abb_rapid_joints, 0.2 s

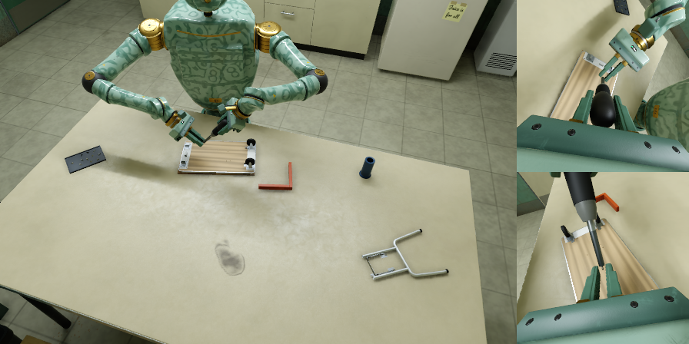R joints 82 45 -90 119 -120 40 -10, 470 -19 852, 20 74 -64, 96 -26 0, 12. L joints 93 40 -74 99 139 -89 7, 496 74 959, -17 -61 -78, -94 -15 32, 34. Torso joints 231. Base. Camera 1477 246 1854, -65 -2 -76, -4 100 1
T_ROB_R: MoveAbsJ [82.2,44.9,-89.9,118.8,-120.5,39.9,-9.8], vmax, fine, tool0;
T_ROB_R: g_MoveTo 11.9;
T_ROB_L: MoveAbsJ [92.5,40.5,-73.6,99.4,138.9,-88.7,6.9], vmax, fine, tool0;
T_ROB_L: g_MoveTo 34.1;
Set_torso [231.0];
Set_base [0.0,0.0,0.0];

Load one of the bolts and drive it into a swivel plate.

T_ROB_L: MoveAbsJ [92.7,40.7,-73.5,99.3,139.4,-89.0,6.8], vmax, fine, tool0;
T_ROB_L: g_MoveTo 24.2;
